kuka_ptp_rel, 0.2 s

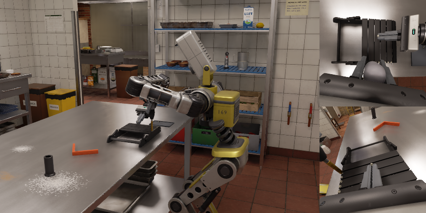R joints 69 39 -78 96 -60 42 -54, 468 11 78, 4 88 -47, 100 -4 -1, 2. L joints 113 30 -91 128 -94 85 -91, 369 49 168, 42 -7 -90, -16 -99 0, 34. Torso joints 272. Base. Camera -442 1716 653, 40 -89 -24, -91 -41 -1

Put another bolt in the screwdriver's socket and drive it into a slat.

R: PTP_REL {A1 -0.28, A2 -3.10, A3 -1.05, A4 -1.66, A5 -1.66, A6 -1.65, A7 0.99}
R: GRIP(0.0)
L: GRIP(24.4)
